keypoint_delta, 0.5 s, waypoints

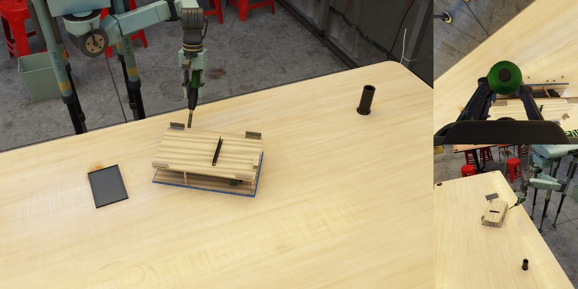R -100 839 1160, -4 98 -21, 97 -2 -25, 30. Base. Camera 1713, -2 68 73, 100 3 0

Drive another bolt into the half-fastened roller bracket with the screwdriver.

R493491495536502502480502516 B500500500
